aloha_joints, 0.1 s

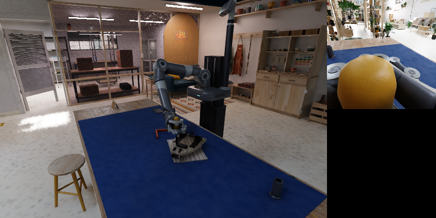R joints 15 71 35 112 92 69 -118, 578 395 205, 35 94 -1, 94 -35 -2, 0, tips 0 -11 173, 30 -42 62, 0 4 175, -30 -41 63. Torso joints 819. Base. Camera 1134 1188 690, -47 -82 -33, -86 50 -2
[0.260, 1.245, 0.607, 1.954, 1.612, 1.199, -2.065, 0.00, 0.000, -0.011, 0.173, 0.030, -0.042, 0.062, 0.000, 0.004, 0.175, -0.030, -0.041, 0.063, 0.819, 0.000, 0.000, 0.000]

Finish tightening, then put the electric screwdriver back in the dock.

[0.257, 1.247, 0.606, 1.952, 1.615, 1.196, -2.066, 0.00, 0.000, 0.016, 0.161, 0.030, 0.008, 0.025, 0.000, -0.008, 0.025, -0.030, 0.011, 0.023, 0.819, 0.000, 0.000, 0.000]
